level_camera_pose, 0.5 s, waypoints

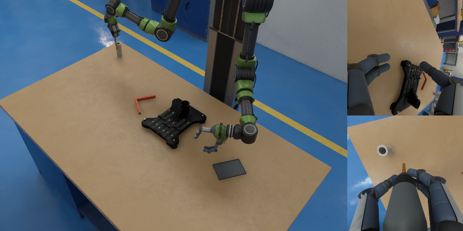R -371 1090 1824, 9 100 -1, 64 -6 -76, 18, tips 0 -22 144, 12 13 146, -12 14 147. L 148 1158 959, -75 66 -1, -62 -70 34, 59, tips 0 39 138, 12 -38 139, -12 -38 139. Base. Camera 1330, 1 71 70, 100 -2 0
R407773706509600499564494424018t500500500i500500500m500500500 L537790490425566499438430534059t500500500i500500500m500500500 B500500500

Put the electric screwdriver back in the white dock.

R403771726504600499553497416003t500523490i500485493m500479490 L537790490425566499438430534060i500499500
